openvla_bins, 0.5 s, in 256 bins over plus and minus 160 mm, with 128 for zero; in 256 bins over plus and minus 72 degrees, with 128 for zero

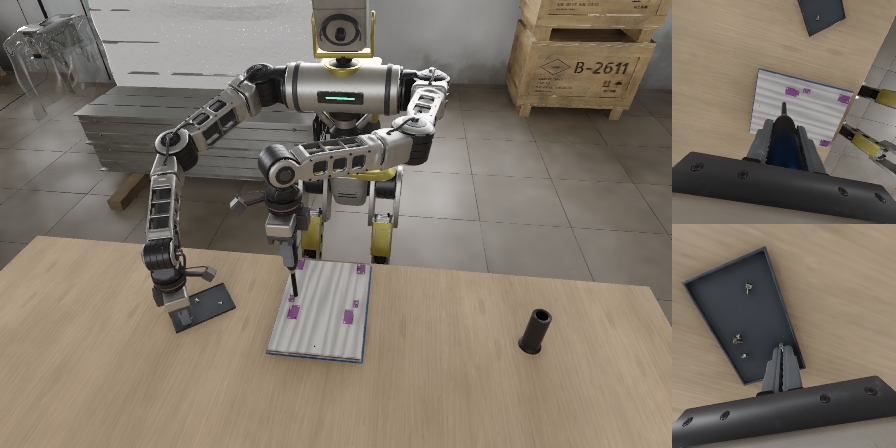R -359 225 1029, 3 77 63, 41 57 -71, 2. L -93 61 879, 3 77 63, 13 -63 76, 31. Base. Camera 1590, -3 -77 -63

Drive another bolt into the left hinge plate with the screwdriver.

128 128 128 128 128 128 11 128 128 128 128 128 128 1 128 128 128
